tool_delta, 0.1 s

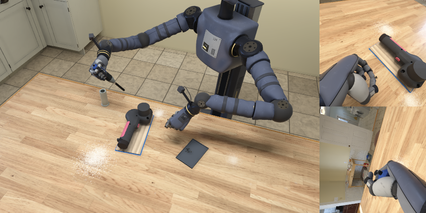R -257 683 900, 51 -15 -85, -71 48 -51, 0, tips 37 64 103, 20 38 71, 6 37 70, -10 34 69, -23 33 68. L 49 901 811, -35 76 54, 58 -28 77, 0, tips 18 -39 106, 19 -52 108, 7 -45 63, -11 -43 56, -22 -41 51. Base. Camera 1016, 0 70 71, 100 0 0

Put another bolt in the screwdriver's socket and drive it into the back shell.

R504516547491516520500t497511494i500504481m500507480r500507478l501507478 L521516504507514481500t502487491i503511493m500500500r500500500l501501501 B500500500
